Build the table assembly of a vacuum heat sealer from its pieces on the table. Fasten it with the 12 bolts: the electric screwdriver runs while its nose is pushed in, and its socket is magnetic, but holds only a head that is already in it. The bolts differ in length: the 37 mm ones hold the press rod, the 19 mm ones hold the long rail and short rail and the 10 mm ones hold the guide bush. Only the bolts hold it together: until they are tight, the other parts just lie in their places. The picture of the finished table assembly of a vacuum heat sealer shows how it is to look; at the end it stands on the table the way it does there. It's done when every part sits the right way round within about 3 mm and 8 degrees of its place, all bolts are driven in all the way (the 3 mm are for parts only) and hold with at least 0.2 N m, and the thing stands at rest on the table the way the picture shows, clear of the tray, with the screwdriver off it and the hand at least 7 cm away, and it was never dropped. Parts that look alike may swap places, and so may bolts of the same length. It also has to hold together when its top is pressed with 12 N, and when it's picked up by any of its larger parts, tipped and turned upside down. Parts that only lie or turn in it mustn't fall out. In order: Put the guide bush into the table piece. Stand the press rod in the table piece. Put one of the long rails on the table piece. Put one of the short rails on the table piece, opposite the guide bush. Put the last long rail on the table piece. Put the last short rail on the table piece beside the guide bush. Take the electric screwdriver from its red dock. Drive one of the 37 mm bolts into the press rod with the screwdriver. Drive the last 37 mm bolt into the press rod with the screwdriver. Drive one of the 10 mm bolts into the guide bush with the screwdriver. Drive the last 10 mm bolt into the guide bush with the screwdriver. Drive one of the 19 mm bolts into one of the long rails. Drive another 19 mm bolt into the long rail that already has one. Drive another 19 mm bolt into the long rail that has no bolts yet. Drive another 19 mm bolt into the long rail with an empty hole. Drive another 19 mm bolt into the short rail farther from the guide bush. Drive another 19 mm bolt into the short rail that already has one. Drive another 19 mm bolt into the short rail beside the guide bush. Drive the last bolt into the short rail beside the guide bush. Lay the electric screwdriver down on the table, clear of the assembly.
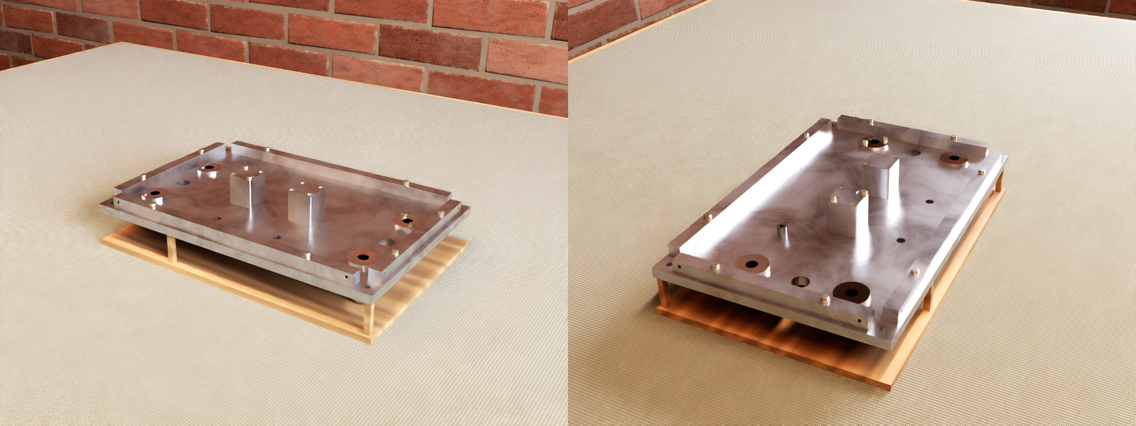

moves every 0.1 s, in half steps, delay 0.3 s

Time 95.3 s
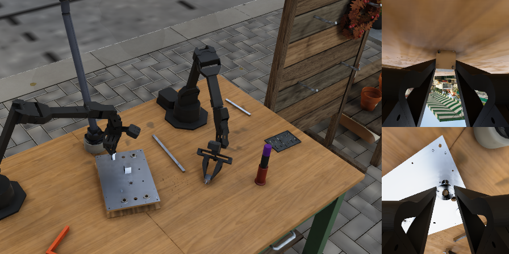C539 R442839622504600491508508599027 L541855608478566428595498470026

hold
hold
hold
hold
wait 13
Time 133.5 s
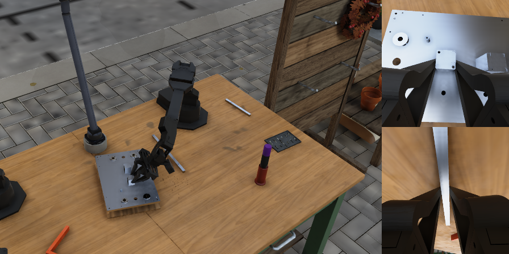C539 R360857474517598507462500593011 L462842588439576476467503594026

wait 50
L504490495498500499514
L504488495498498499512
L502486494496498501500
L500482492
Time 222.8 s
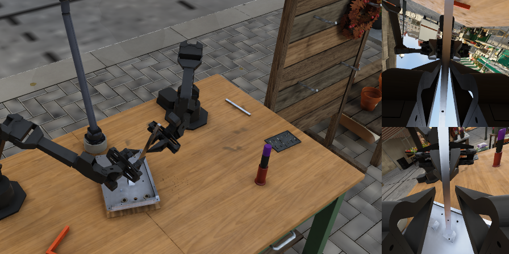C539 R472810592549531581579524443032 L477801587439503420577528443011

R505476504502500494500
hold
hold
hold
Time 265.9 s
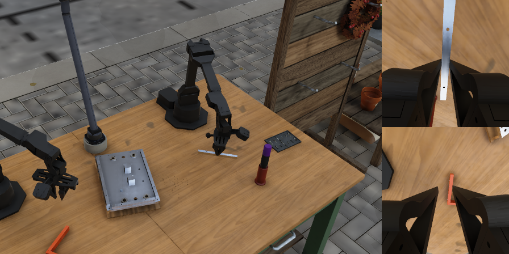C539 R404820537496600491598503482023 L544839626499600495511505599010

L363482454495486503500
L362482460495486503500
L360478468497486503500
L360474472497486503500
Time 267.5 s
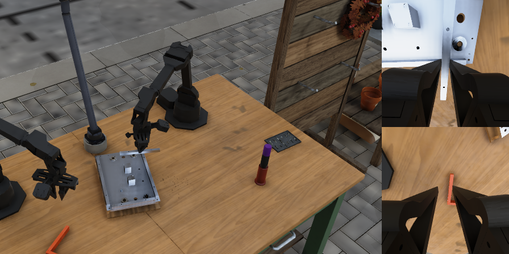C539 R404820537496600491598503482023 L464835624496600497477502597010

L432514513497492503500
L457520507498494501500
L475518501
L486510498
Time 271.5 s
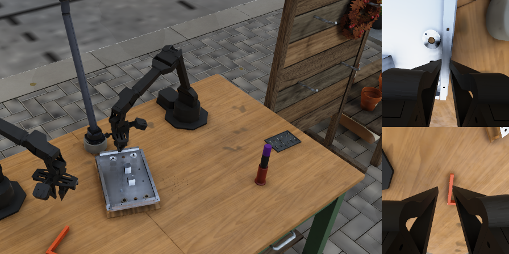C539 R404820537496600491598503482023 L444842631496600497469501595010

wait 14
L494492500
L494496500499500504500
L493500502
L493502502
L493502502
L494500500
L496500501
L495498503499500502500
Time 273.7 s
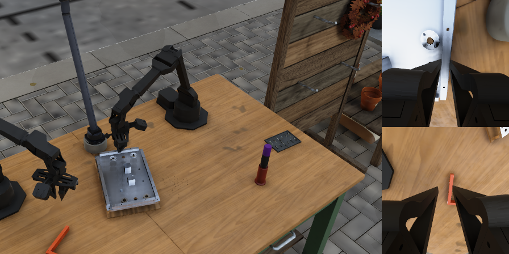C539 R404820537496600491598503482023 L443843631495600498469501595010

L497498503
hold
hold
hold
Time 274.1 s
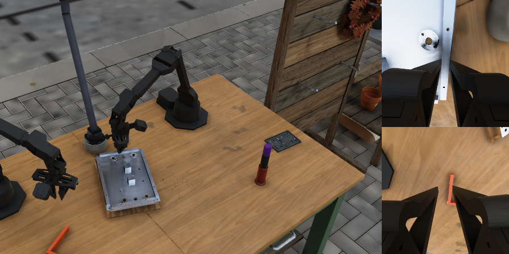C539 R404820537496600491598503482023 L444844631495600498469501595010

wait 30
L498492501500500500515
L496492501499500502512
hold
L492490500
L492486498497500503500
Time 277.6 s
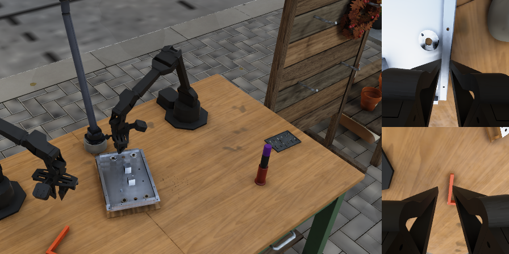C539 R404820537496600491598503482023 L444845631496600498469501595021

L490468497495500503500
L489448495495500505500
L487432494492500506500
L484422489
L486426492489500509500
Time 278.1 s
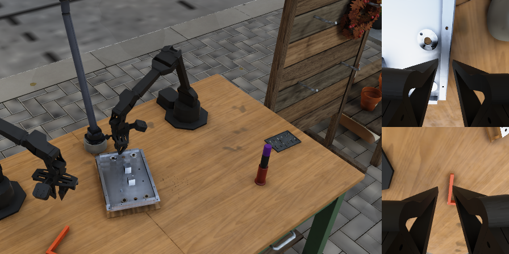C539 R404820537496600491598503482023 L444845632496600499469500595022

L488440492
hold
hold
hold
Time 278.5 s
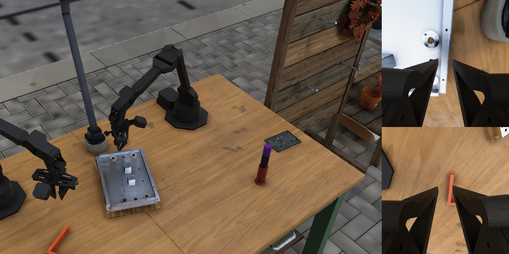C539 R404820537496600491598503482023 L443839631495600498469501595022

hold
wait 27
L489464495
hold
hold
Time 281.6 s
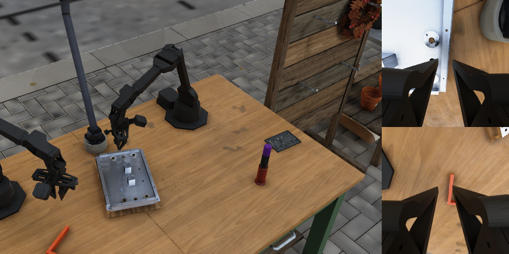C539 R404820537496600491598503482023 L443838631495600497469501595022

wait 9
R502488499497500495500
hold
hold
hold
hold
hold
hold
hold
L498458499494500507500
L511444505496502507500
L533434515499502510500
L560436525503504513500
L587444532506504516500
L606450537507502519500
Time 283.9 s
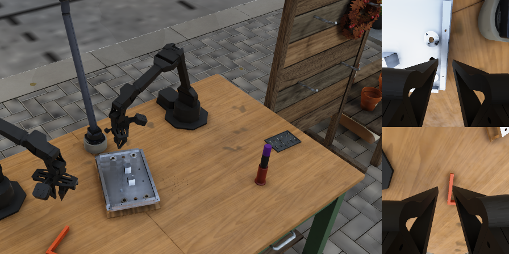C539 R404820537496600491598503482023 L443836632494600497469501595022

L617456540507502521537
L623462544508500523500
L626466541508496525500
L625468534507490527500
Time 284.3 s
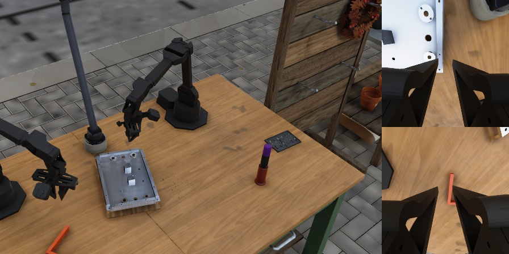C539 R404820537496600491598503482023 L456830638487599503473494596022

L627470522503486528500
L627472514501482527500
L629472506498478529500
L633468499498474529500
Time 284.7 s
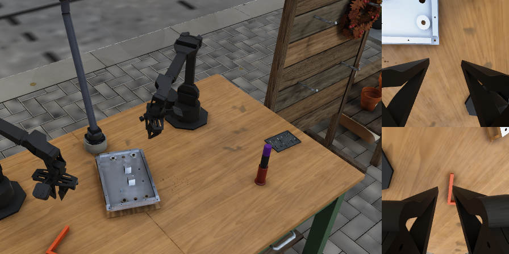C539 R404820537496600491598503482023 L476827644476597508473485595056

L635466493496472530500
L633466491492470529500
L631468490488468528500
L629468490486468527500
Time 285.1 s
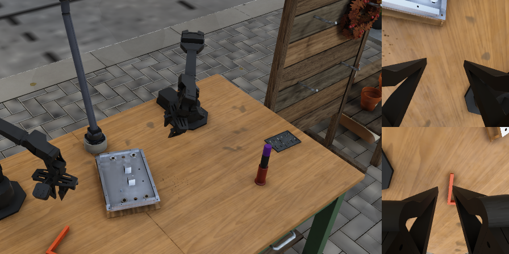C539 R404820537496600491598503482023 L497825645461592506465479591059

L631468490484468527500
L634468487481468526500
L639468486479468523500
L639468486475468522500
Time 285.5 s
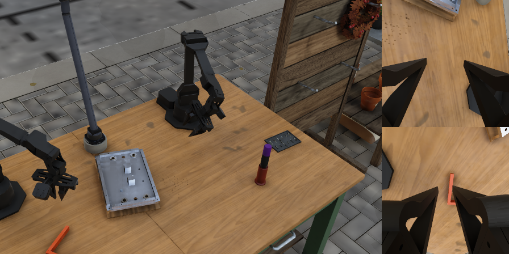C539 R404820537496600491598503482023 L518821644447585495454476585059

L639468486474470520500
L637468486472472519500
L637468486471476517500
L637466484469478516500
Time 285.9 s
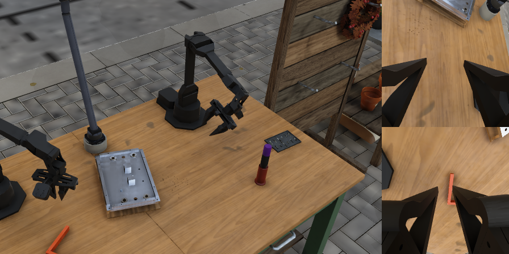C539 R404820537496600491598503482023 L539818643439576478443477579059

L636464481467480514500
L634464474466482511500
L627466466464486509500
L624466455465490507500
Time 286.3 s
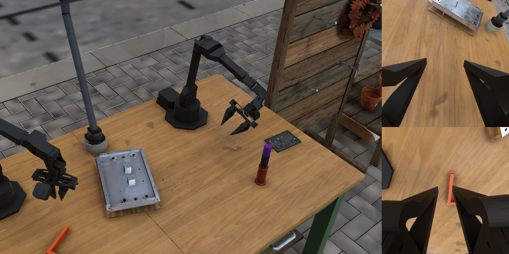C539 R404820537496600491598503482023 L562815641435563457434482573059

L621466446465492505500
L620464440465494505500
L613464436468496504500
L605466435470496504500
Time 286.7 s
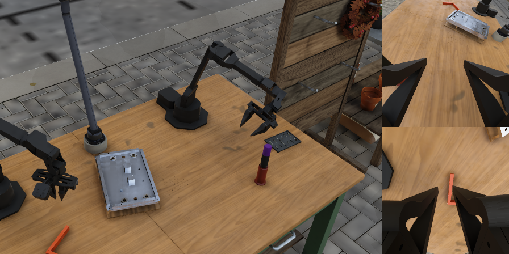C539 R404820537496600491598503482023 L579812637435553445430488571059

L586470434472498503500
L565476437475498501500
L541480443479500501500
L516482448484500500500
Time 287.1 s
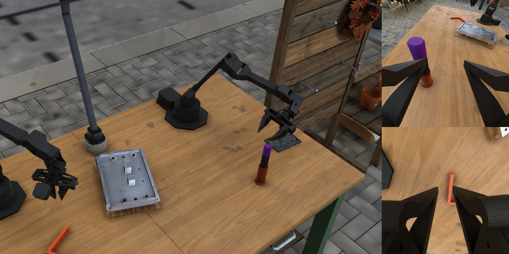C539 R404820537496600491598503482023 L596810627435541436429496570059

L497476458486502496500
L487466472489502493500
L488462484
L492464492492502492500
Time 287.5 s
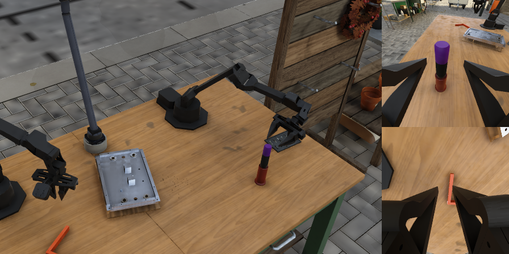C539 R404820537496600491598503482023 L603810619435534432428501569059

hold
hold
hold
hold
hold
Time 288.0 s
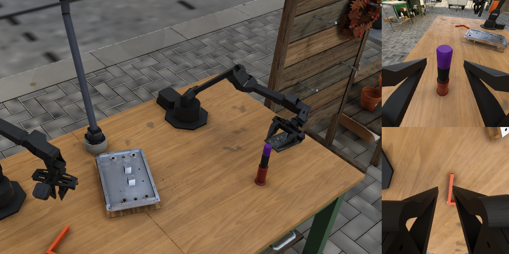C539 R404820537496600491598503482023 L602810617435533432429502570059

hold
hold
hold
hold
hold
hold
hold
hold
hold
hold
L495464496
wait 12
L486466490
L476468483
L466474472
L458478464
L459478462
L461480467493500494500
L469474477
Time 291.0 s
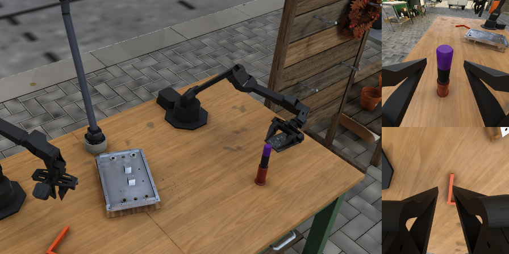C539 R404820537496600491598503482023 L600811615435533432428502570059

L481468486493500494460
L489462493493500494460
L493460496491500494460
L494460498493500494460
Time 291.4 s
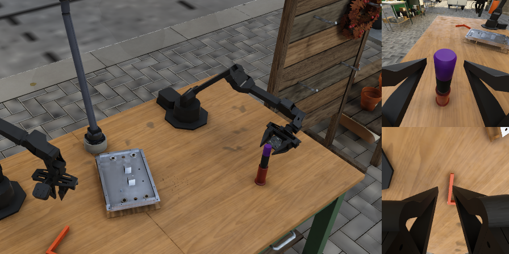C539 R404820537496600491598503482023 L595814610434533432429502570059

L494460498493500494460
hold
hold
hold
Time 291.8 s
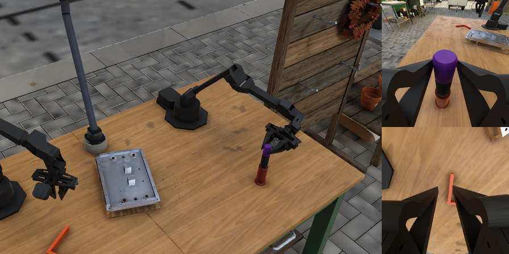C539 R404820537496600491598503482023 L594814609435533432428502570031

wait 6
L494454498
L492430500492502492500
L490402499490502491500
L488378497
L488362497486502490500
L488360497
L488364499
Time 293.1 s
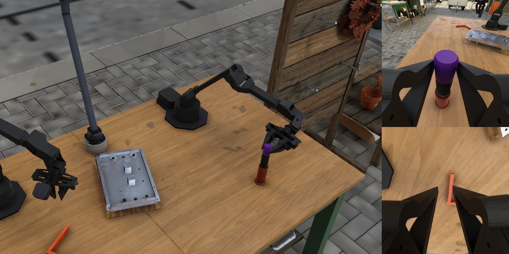C539 R404820537496600491598503482023 L594813610434533432428501570031

L485366500
L485372502
L487392501491502495500
L491414502492502498500
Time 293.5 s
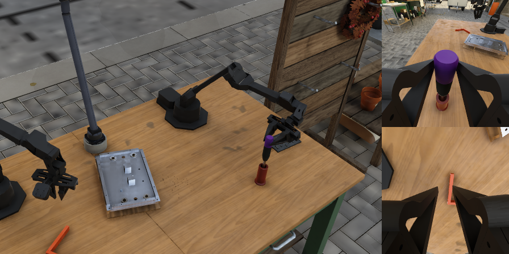C539 R404820537496600491598503482023 L594799609434532432428502570031

L492430500
L492446500
hold
L494464500
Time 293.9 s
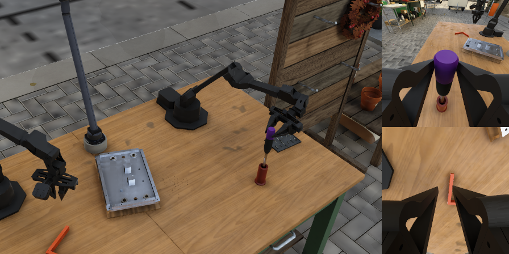C539 R404820537496600491598503482023 L594790609434532432429502570031

hold
hold
hold
hold
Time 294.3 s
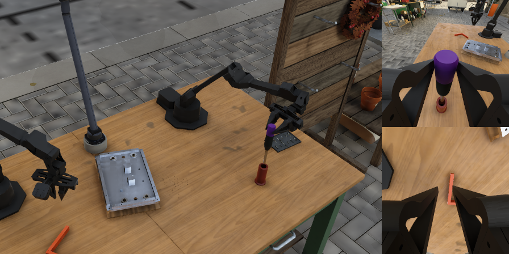C539 R404820537496600491598503482023 L594787610434532432429502570031

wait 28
R508486502500500494537 L488468499
R523478513502502486500 L462466496493504494500
R545470525504502476500 L430462491493506494500
R572460540510502465500 L395450488492510490500
R590454551514502458500 L369438485491512487500
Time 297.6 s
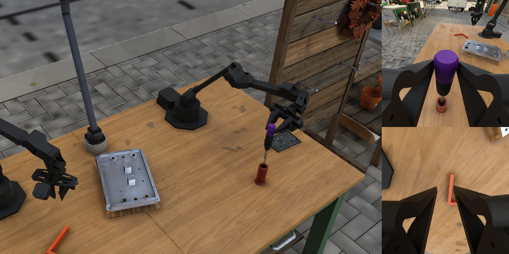C539 R404820537496600491598502482031 L594787610434532432429502570031

R600452560520504456500 L357438486491516487500
R604456566526508457500 L354446487492516490500
R608456569530510458500 L354450487494516492500
R610458569533512461500 L352454487493518494500
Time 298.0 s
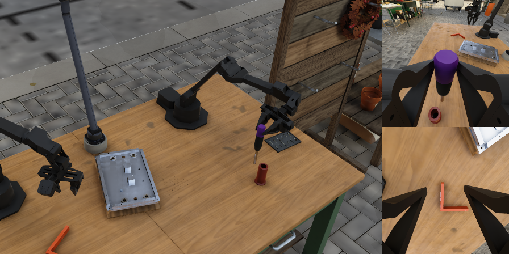C539 R415817544512599499597488480060 L579787607431533436433502574031

R608454567537512463500 L353458485491518494500
R606452566539512465500 L353460485491520494500
R602450565540512467500 L351462482491518495500
R601450569541512470500 L350462482492518498500
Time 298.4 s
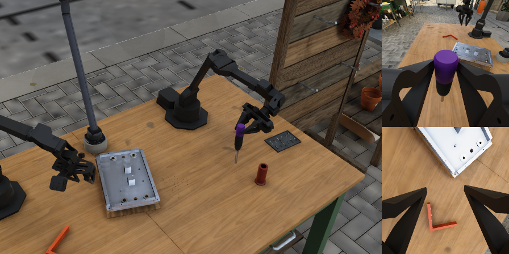C539 R428813553529595512593475472060 L560785604426534442438502579031

R601452571543512472500 L349462484492518498500
R603454572547512473500 L351460484492520500500
R599454571548512476500 L354454487491520502500
R595456570548512478500 L359452486491518502500
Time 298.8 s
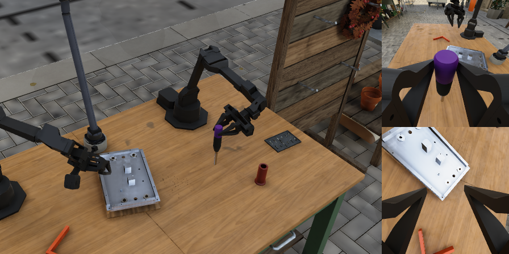C539 R443809563543585529587470460060 L539786600421535449446501584031

R591454569547510480500 L359452484491518502500
R589452568548508482500 L360454482491516504500
R584452564548506484500 L362458481491516504500
R579454559545506485500 L369462479490516506500
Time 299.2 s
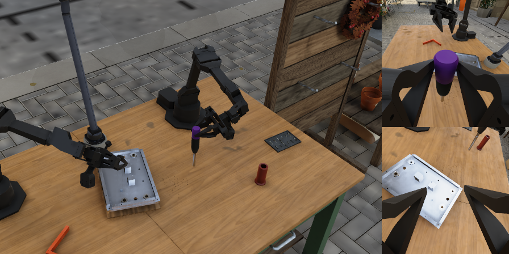C539 R457805573553571545581473448060 L518785596416535458456501590031

R574456556541506486500 L381462480490514506500
R566456553539504488500 L395466482492510506500
R556456546532502490500 L414466487493508504500
R546458537525502490500 L432464490493506504500
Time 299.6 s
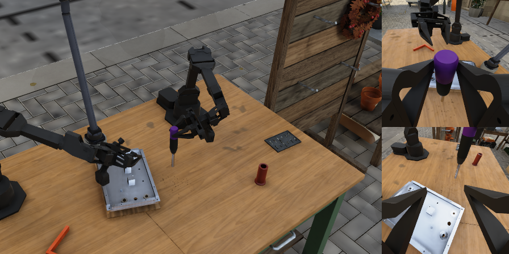C539 R469802583559556559577483439060 L497784593412534466464501593031

R532462525519502493500 L453464491
R522466517514502494500 L469464493
hold
R511472507 L488466497
